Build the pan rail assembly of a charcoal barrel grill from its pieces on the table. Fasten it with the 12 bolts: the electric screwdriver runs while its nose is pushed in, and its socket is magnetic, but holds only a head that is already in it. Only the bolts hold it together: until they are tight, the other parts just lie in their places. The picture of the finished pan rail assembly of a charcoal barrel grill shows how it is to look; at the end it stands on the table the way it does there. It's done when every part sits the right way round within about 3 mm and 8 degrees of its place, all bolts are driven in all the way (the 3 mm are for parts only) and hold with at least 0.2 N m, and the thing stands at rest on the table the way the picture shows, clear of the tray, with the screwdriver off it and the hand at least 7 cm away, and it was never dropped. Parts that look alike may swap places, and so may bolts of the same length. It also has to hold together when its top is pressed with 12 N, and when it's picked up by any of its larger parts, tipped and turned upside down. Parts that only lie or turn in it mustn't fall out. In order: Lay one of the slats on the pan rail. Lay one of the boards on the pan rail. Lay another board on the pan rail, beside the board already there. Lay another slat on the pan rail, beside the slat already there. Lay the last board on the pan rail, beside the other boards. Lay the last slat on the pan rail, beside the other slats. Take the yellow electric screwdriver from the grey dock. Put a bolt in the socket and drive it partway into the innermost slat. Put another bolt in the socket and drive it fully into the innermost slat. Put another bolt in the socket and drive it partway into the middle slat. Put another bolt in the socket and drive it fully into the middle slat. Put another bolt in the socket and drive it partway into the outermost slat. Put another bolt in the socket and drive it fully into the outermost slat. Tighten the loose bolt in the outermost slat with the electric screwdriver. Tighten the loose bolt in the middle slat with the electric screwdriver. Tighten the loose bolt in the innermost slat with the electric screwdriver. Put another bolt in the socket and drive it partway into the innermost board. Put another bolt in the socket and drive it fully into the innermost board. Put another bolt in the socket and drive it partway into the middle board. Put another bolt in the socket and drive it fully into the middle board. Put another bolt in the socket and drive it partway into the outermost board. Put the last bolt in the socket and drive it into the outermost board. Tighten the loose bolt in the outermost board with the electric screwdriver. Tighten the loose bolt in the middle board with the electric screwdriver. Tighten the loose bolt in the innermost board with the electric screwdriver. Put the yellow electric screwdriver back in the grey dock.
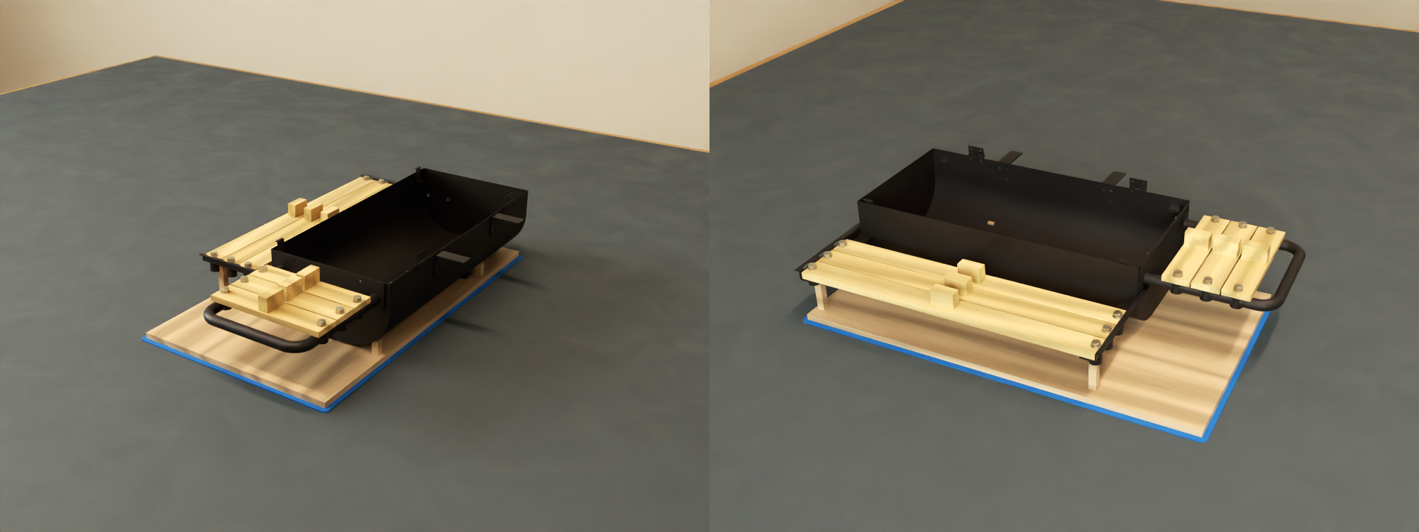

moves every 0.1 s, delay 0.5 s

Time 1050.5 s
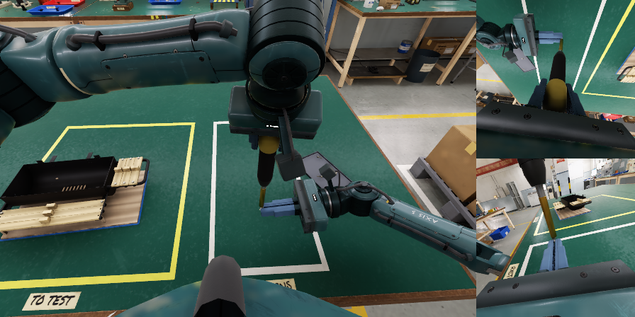C545 R515613322401516495495502600002e616585270 L515568325503590543400500509034e438530308

hold
hold
hold
hold
hold
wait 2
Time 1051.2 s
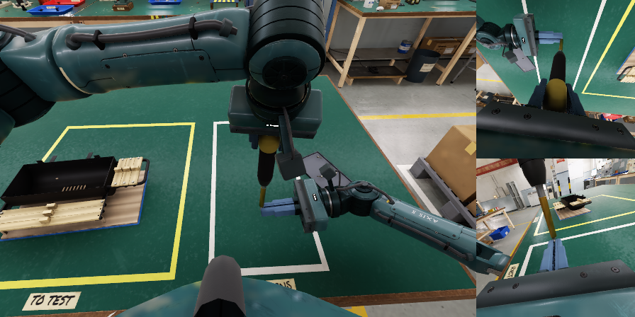C545 R515613322401516495495502600002e616585270 L515568325503590543400500509034e438530308

R499500500
R498499500500499501500
R497499500
R497499500500500500500
R498500500501500498500
R500499500501500495500
R501499500500500493500
R501499500500500491500
R501500500501500490500
R501500500501500490500
